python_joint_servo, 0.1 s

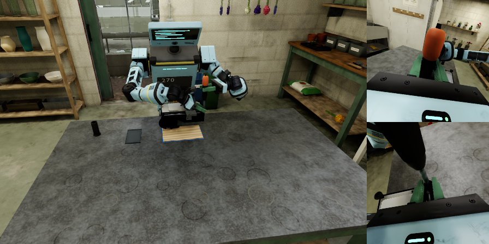R joints 105 12 -70 78 -79 54 -34, 559 134 973, 0 83 -56, 100 0 0, 21. L joints 75 39 -24 104 -66 52 -42, 561 128 1108, 26 -96 0, -96 -26 -1, 29. Torso joints 374. Base. Camera 1647 -105 1593, -84 9 -54, 11 99 0
right.servo_j([1.830, 0.204, -1.229, 1.368, -1.379, 0.938, -0.599])
right.gripper.move(0.021)
left.servo_j([1.310, 0.682, -0.417, 1.813, -1.143, 0.904, -0.734])
left.gripper.move(0.029)
torso.move(0.374)
base.move(0.000, 0.000, 0.000)

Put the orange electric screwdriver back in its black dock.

right.servo_j([1.831, 0.205, -1.227, 1.371, -1.376, 0.940, -0.600])
right.gripper.move(0.000)
left.servo_j([1.304, 0.680, -0.419, 1.812, -1.145, 0.904, -0.737])
left.gripper.move(0.001)
